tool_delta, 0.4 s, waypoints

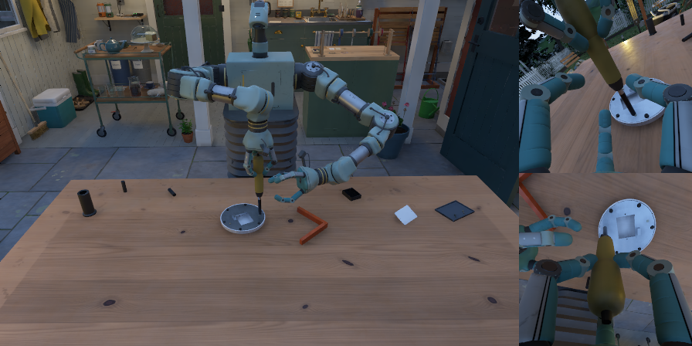R -11 586 1000, 0 100 1, -97 0 26, 22, tips 0 -19 145, 17 9 145, -16 9 145. L 48 652 1009, -94 0 -34, -34 0 94, 58, tips 0 37 147, 32 -19 147, -31 -19 146. Base. Camera 1545, -1 51 86, 100 1 0

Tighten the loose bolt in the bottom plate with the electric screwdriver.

R500500499500500500485t502528483i468477472m528484480 L500500500500500500499t500500500i499500500m500500500 B500500500
